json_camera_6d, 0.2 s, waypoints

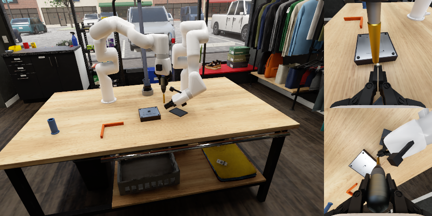R 9 -171 1196, 4 89 45, 85 21 -49, 36. L 41 -16 1278, -86 48 17, -7 -45 89, 2. Camera 629, -4 -89 -45
{"right": {"position": [0.009, -0.171, 1.196], "rotation": [0.531, -0.395, 0.750, 0.847, 0.209, -0.489], "gripper": 0.036}, "left": {"position": [0.041, -0.016, 1.278], "rotation": [-0.509, -0.750, -0.422, -0.075, -0.450, 0.890], "gripper": 0.002}}

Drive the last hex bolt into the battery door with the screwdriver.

{"right": {"position": [0.009, -0.169, 1.201], "rotation": [0.531, -0.395, 0.750, 0.846, 0.210, -0.489], "gripper": 0.000}, "left": {"position": [0.041, -0.016, 1.278], "rotation": [-0.509, -0.750, -0.423, -0.075, -0.451, 0.890], "gripper": 0.000}}
